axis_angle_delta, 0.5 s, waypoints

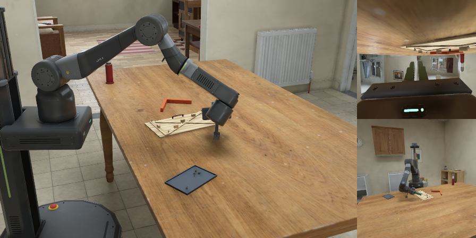R 693 43 823, 6 93 -36, -100 4 -7, 10. Base. Camera 490 -1420 1420, 3 92 -39, 100 -3 0

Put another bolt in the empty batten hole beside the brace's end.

position: -2.3 -7.8 0.5; rotation: -0.40 -0.81 0.44 31.2
base: 0.0 0.0 0.0
